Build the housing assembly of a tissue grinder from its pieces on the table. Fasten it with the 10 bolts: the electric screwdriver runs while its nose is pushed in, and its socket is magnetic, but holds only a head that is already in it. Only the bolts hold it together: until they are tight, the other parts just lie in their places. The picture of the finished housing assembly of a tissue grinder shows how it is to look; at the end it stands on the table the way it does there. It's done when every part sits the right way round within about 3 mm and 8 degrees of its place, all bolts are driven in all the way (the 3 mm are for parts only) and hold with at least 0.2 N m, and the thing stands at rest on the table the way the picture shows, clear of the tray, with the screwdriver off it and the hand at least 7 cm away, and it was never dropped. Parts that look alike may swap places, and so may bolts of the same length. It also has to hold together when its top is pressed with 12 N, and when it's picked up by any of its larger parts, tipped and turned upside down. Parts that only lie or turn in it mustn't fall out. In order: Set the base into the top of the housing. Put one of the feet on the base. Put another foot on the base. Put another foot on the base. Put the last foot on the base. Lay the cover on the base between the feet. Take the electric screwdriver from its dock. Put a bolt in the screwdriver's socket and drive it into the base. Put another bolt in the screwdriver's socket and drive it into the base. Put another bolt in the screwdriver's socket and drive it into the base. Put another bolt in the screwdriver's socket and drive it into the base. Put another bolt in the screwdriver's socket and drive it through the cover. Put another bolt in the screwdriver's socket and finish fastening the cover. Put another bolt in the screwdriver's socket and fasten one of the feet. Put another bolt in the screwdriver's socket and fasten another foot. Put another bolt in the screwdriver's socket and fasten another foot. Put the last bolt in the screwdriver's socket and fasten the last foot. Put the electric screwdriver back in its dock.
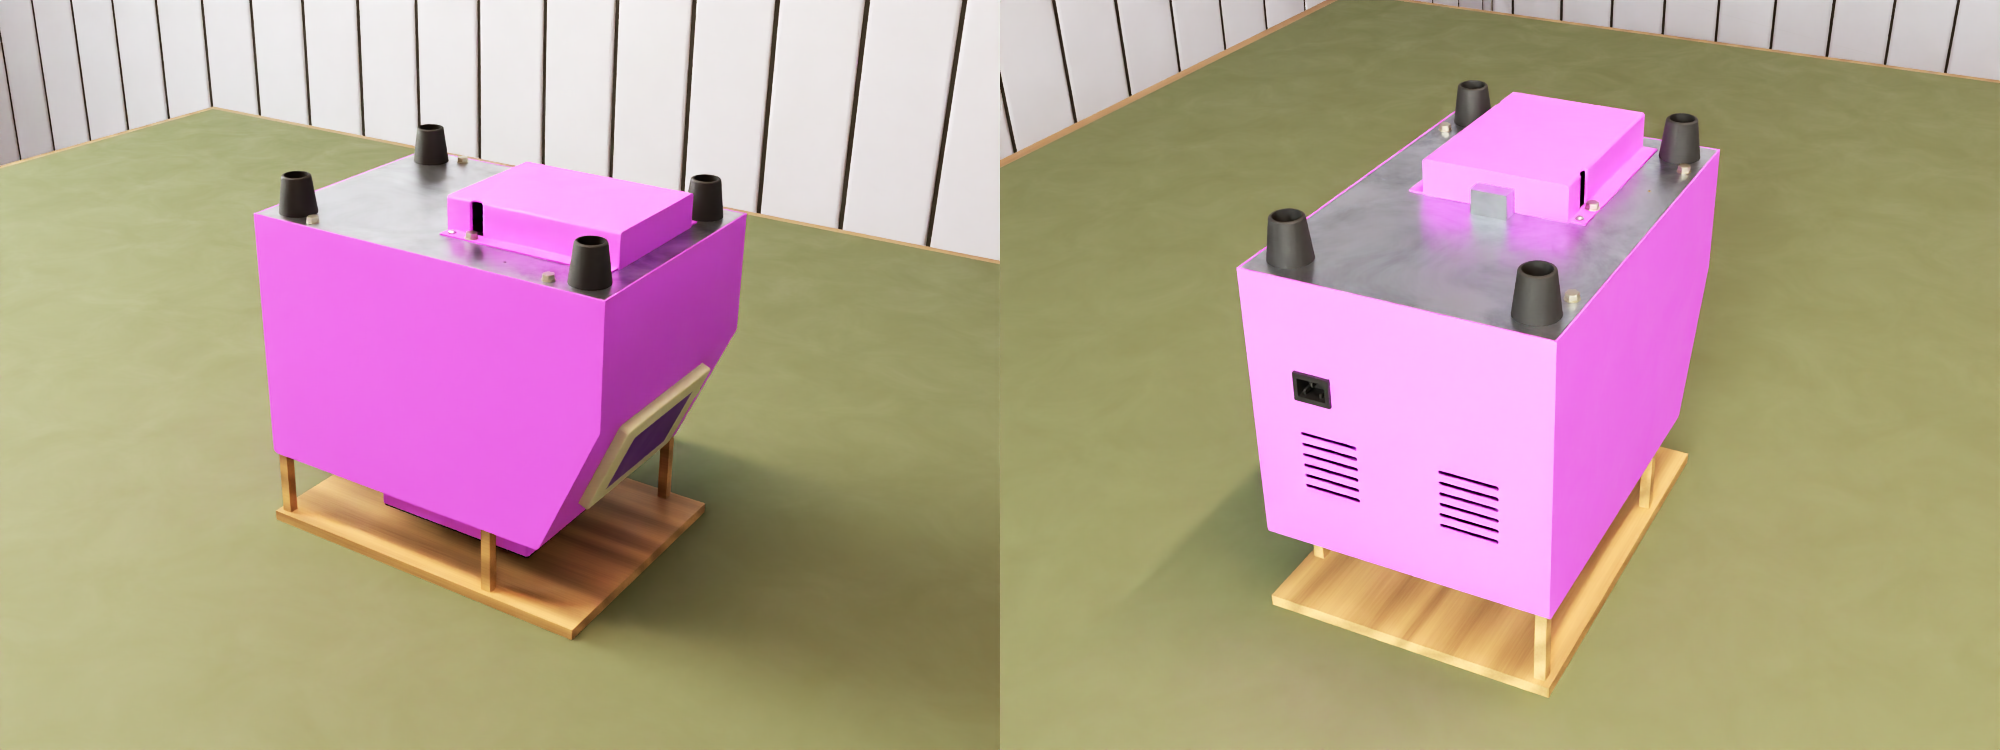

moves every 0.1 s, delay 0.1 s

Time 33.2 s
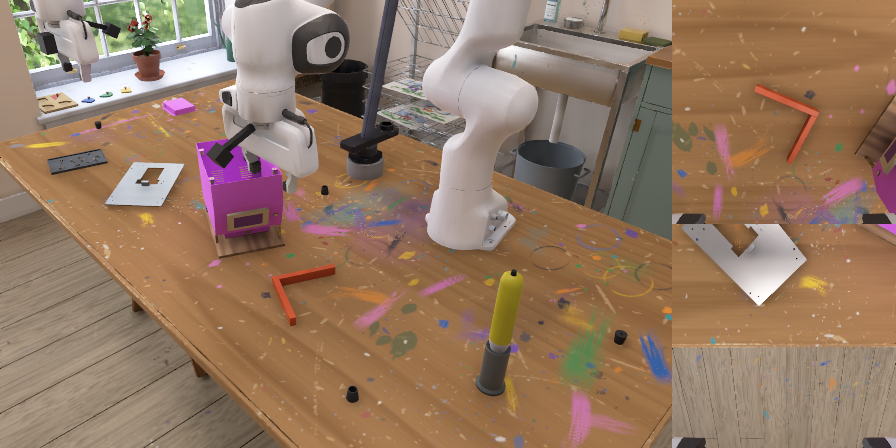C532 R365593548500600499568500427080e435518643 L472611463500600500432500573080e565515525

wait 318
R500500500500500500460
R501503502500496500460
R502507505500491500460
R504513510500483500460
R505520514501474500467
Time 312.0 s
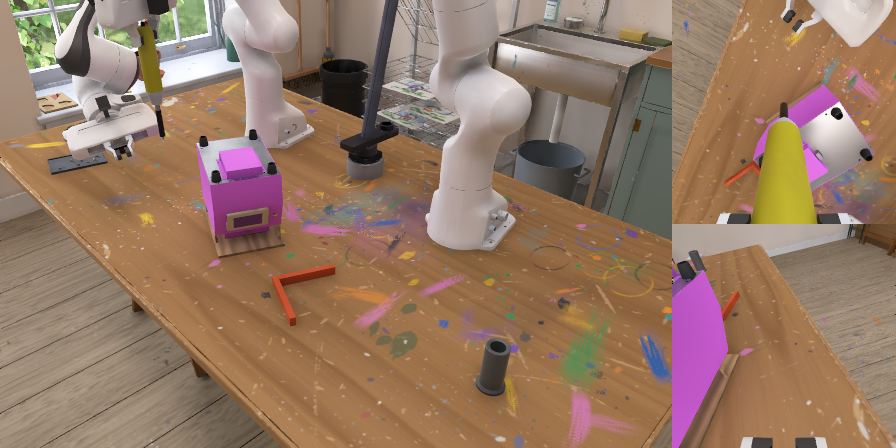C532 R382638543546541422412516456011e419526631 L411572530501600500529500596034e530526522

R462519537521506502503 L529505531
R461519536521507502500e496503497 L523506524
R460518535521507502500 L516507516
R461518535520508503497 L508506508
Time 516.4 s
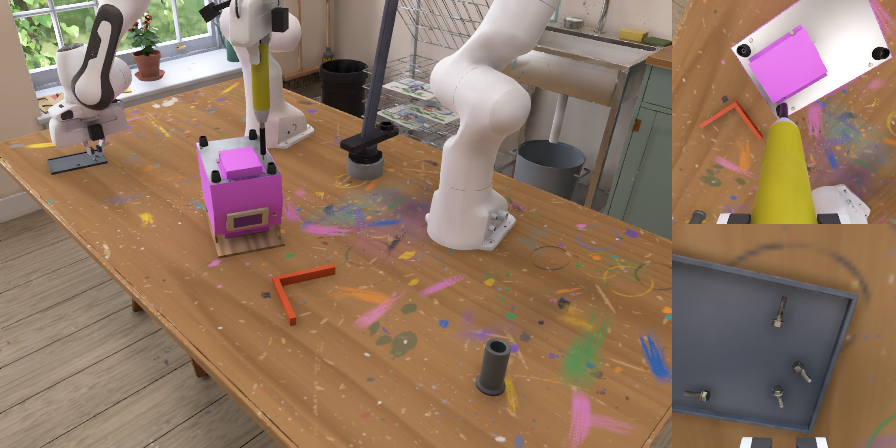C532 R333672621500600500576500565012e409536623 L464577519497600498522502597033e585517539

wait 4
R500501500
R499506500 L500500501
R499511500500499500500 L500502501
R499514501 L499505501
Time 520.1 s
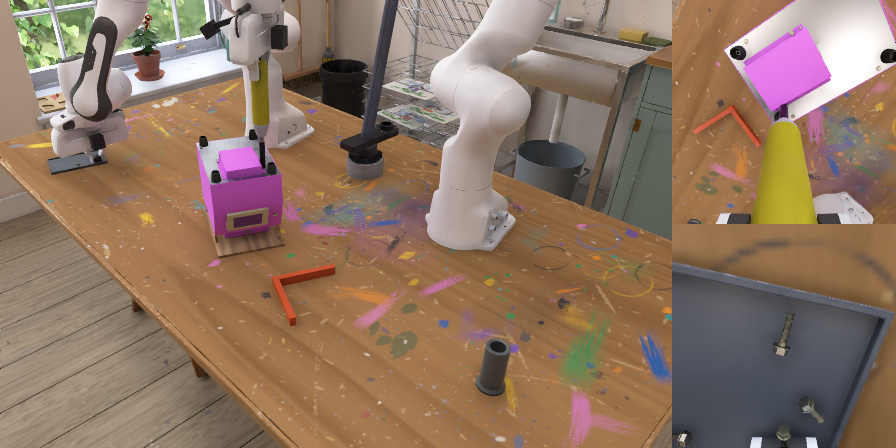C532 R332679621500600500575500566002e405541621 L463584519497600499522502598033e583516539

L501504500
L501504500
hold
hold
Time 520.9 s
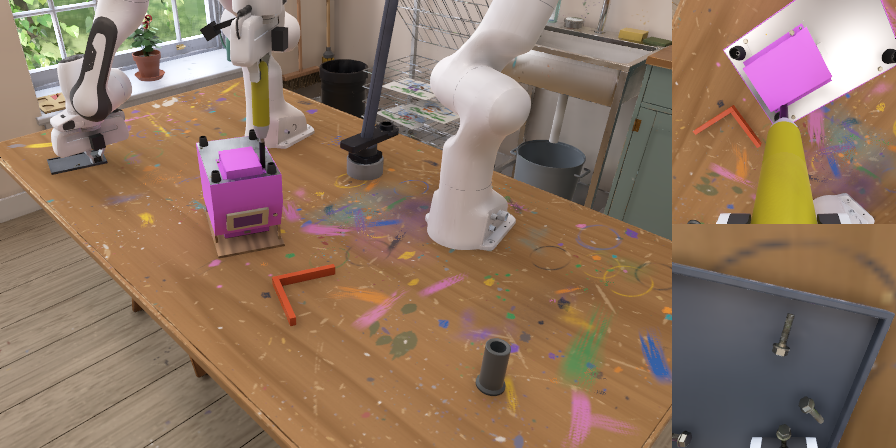C532 R332679621500600500575500566002e405541621 L464585519497600498522502597033e583516539

R501493500
R500488500 L500503501500500500500
R501481498499502500500 L500504500
R502476496498506499500
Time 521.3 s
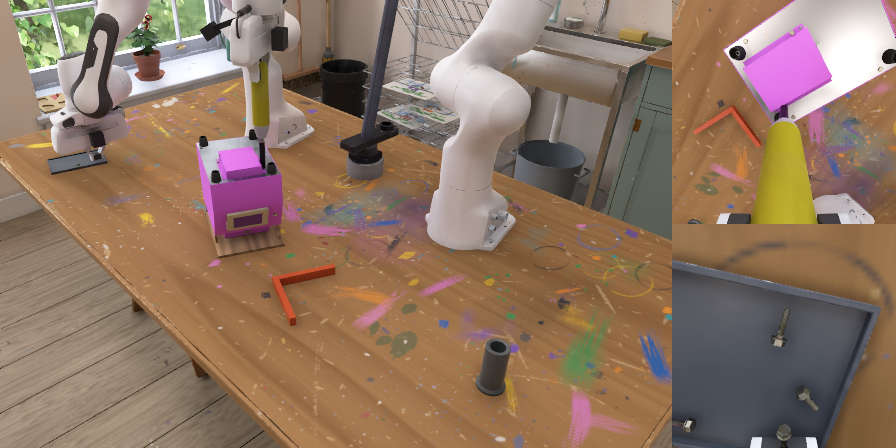C532 R332676621500600500575500566002e406539622 L464585519497600498522503598033e583516539

R507474488495514496500
R514477481492523493500
R520478473490533489500e517486510 L500504500
R523480468489540485500
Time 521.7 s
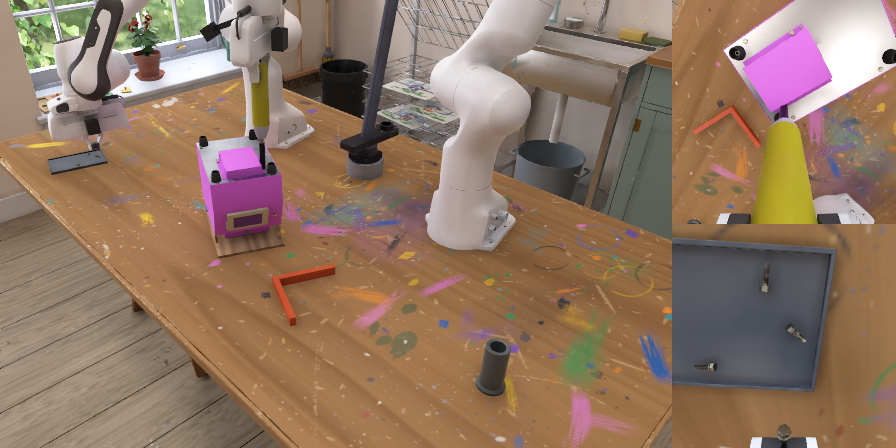C532 R336666616504600492587500549002e413532627 L463585519497600498522503598033e583516539

R526480464490543481500
R526479465491543478500 L500504500
R527478464492542475500
R529478462493541473500 L500504500
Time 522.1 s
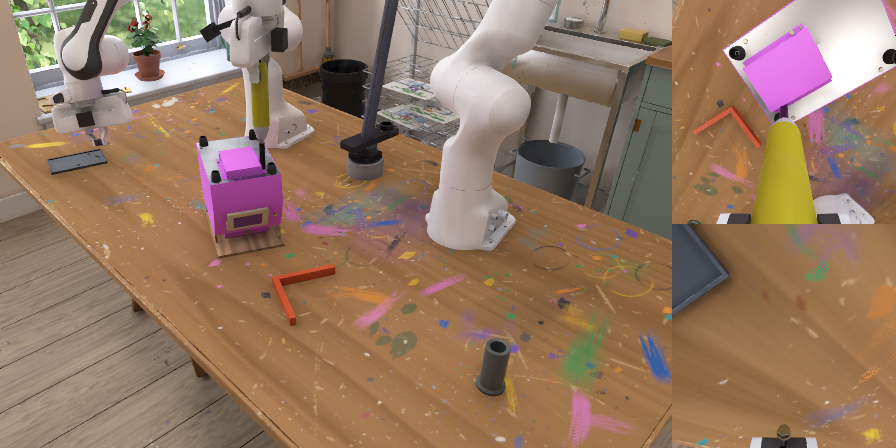C532 R346657602518594470597478490002e419526631 L463586519497600498522502598033e583516539

R530478460495539471500
R529477460496537468500
R528477461497535465500
R527479462499533464500 L501503500
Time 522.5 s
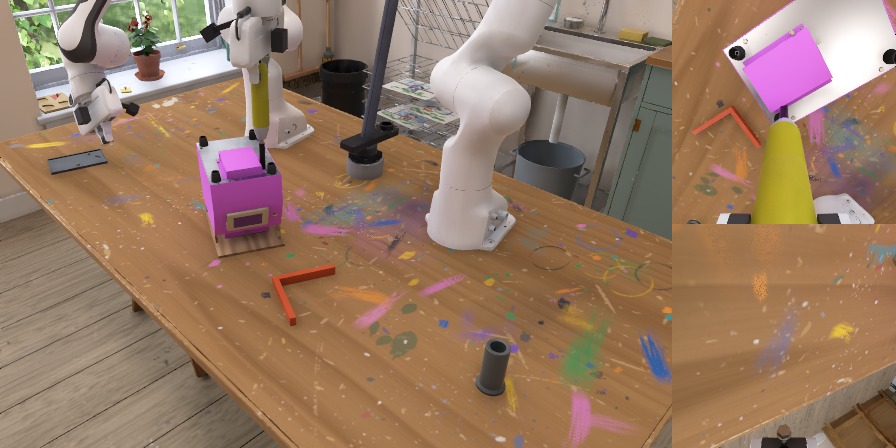C532 R358648585530580448558441444002e423523636 L463586519497600498522502598033e583516539

R526479463500531462500
R526478464501529460500
R526477463502526458500 L500504500
R526476461503523456500
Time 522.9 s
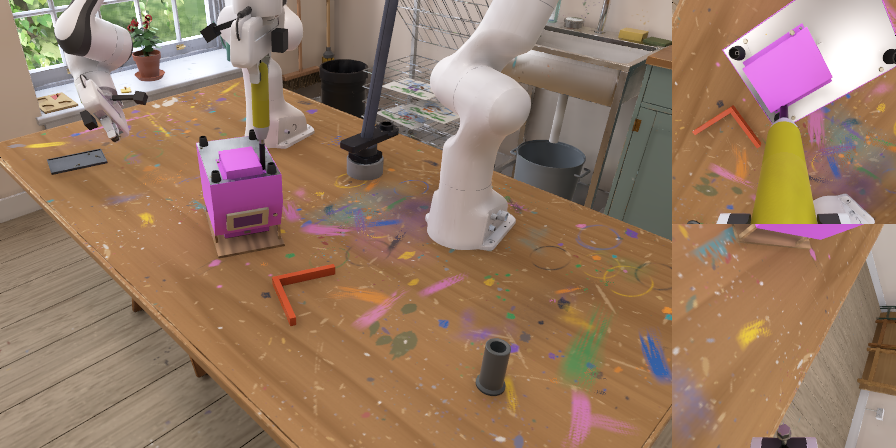C532 R369639569541559430488428432002e425522637 L464586519497600498522502598033e583516539

R527476461504520455500 L500504500
R528477463505517455500
R526479467504513458500
R521482473504509463500 L501505500
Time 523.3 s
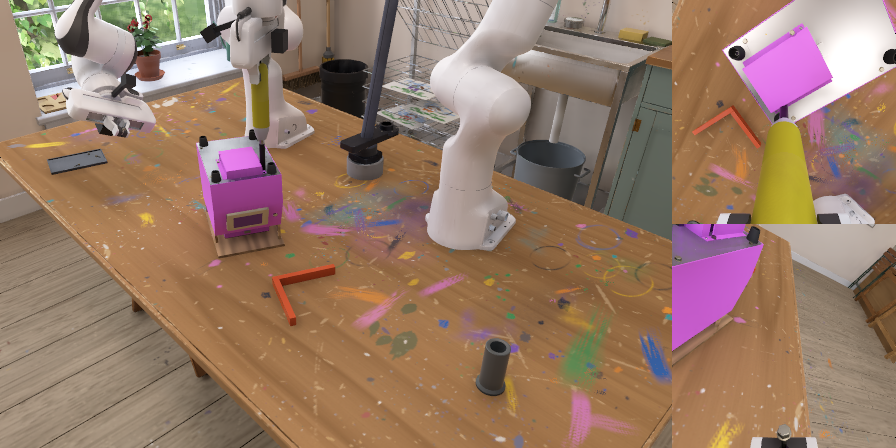C532 R381628553548534419428462442002e426522635 L463586519497600498522502598033e583516539

R515488481503506473500
R509493488501503484500
R504498494500501492500 L500504501
R501500498
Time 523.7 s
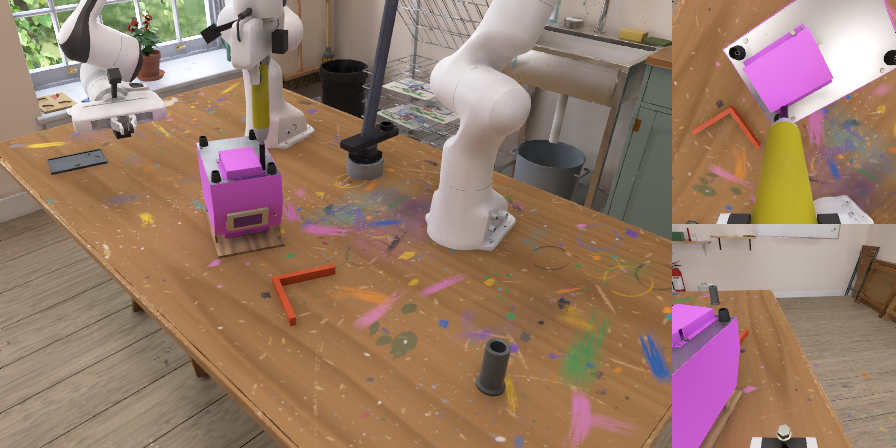C532 R388623544550517415414498449002e426523633 L464586519497600498522502598033e583516539

hold
hold
hold
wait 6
R503500496 L500501500
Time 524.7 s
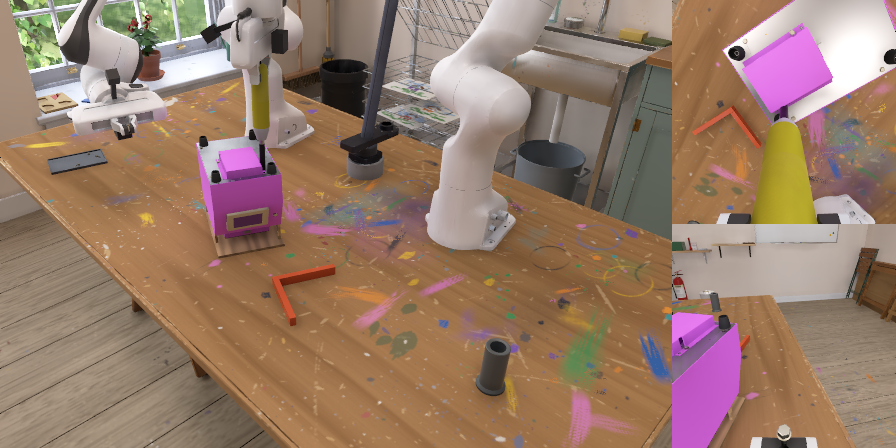C532 R388623543550516415414500449002e425523633 L463586519497600498522503598033e583516539

R506502490 L500498500
R513504479e505504487 L501492499
R518507469 L500486500
R523508462 L499479500
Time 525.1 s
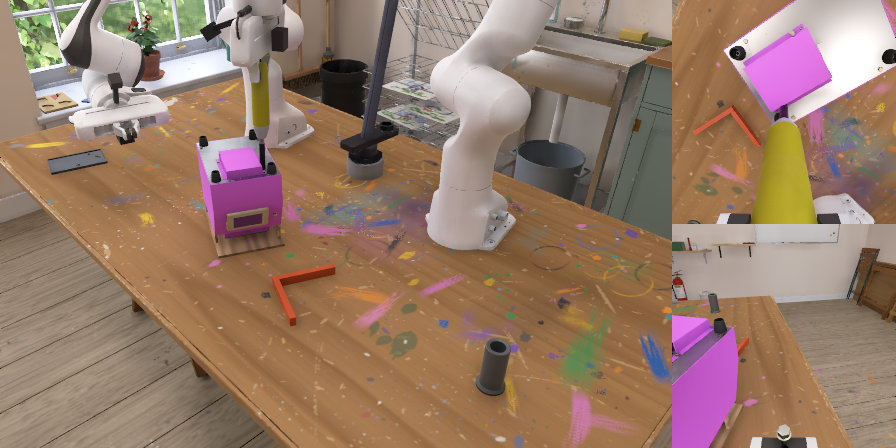C532 R392624537551516415414500449002e426524630 L464584519497600499522502598033e583516539

R523508461 L496479501
R520506467 L487483500
R513504476 L476487501500500499500
R505502487 L464490500
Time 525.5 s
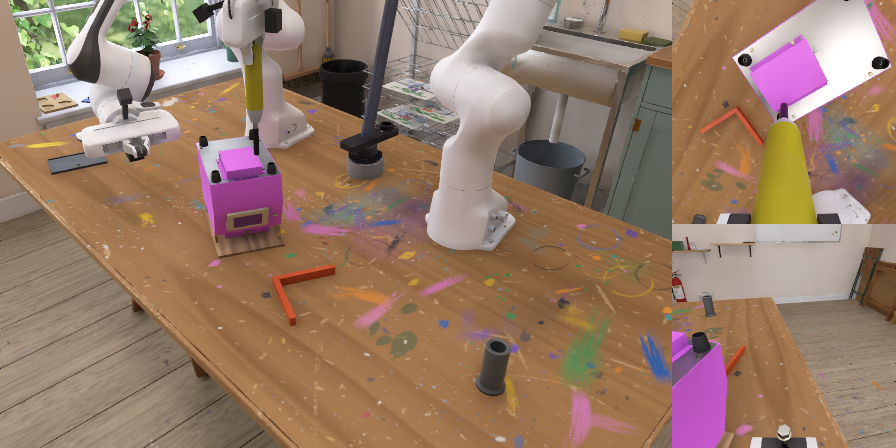C532 R400627522551516415414500449002e428528622 L460577520497600498522503597033e582516538

R503501495 L455491500501500499500
L449492500501500499500
L446491499501500499500
L445491499501503499500
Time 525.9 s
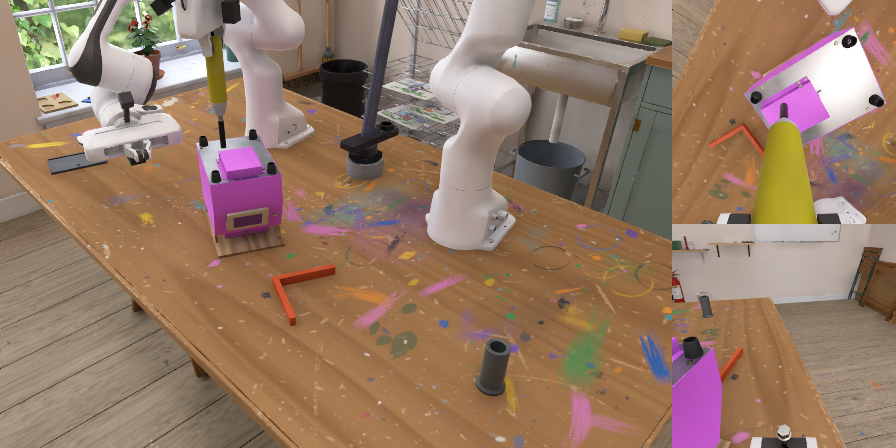C532 R401627520550516415414500449002e429528620 L440573520500600499522501598033e563515532

L445492499501507499500
L449494500500515500500
L454494500500524501500
L459493500500532501500
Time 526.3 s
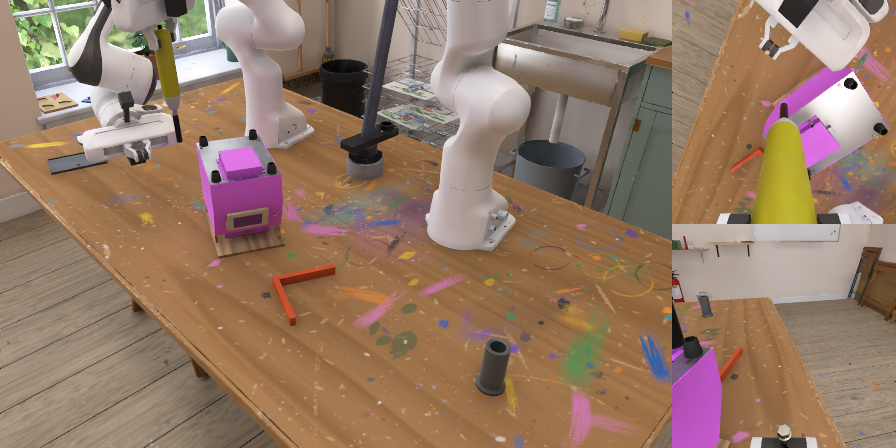C532 R401627520550516415414500449002e429528620 L418570520502600500538500592033e539521524

L463495500500536500500
L470500502500539500500
L478505502500540501500
L488506501500531501500
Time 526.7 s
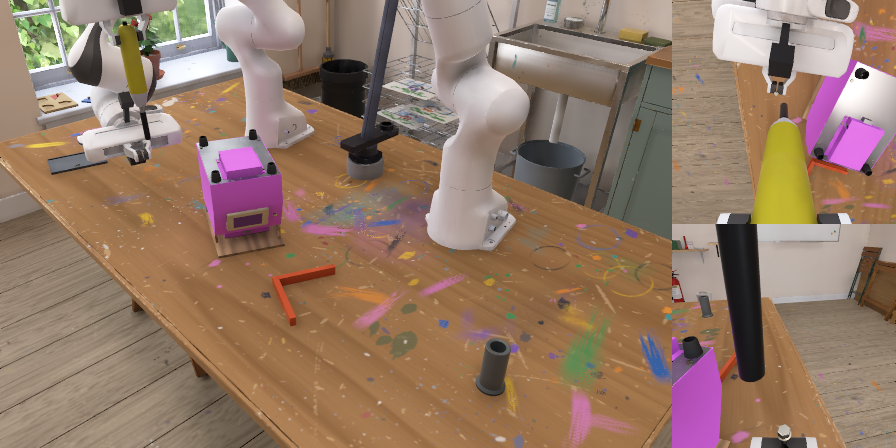C532 R401627520550516415414500449002e429528620 L403569520501600499582499557033e522531520

L496505500500517500500
R500500500 L499501500500507500500
hold
hold
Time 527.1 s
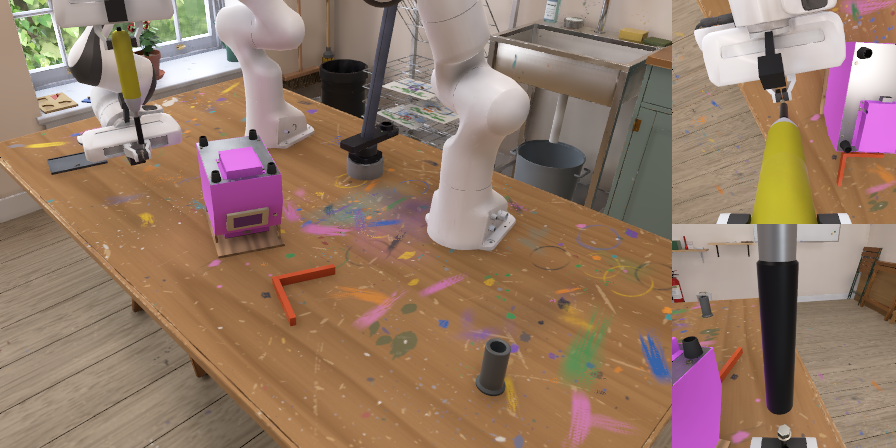C532 R401627520550516415414500449002e429528620 L401571520501600499593499536033e520534519

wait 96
R500499500
R501497500
R501495500
R501493500
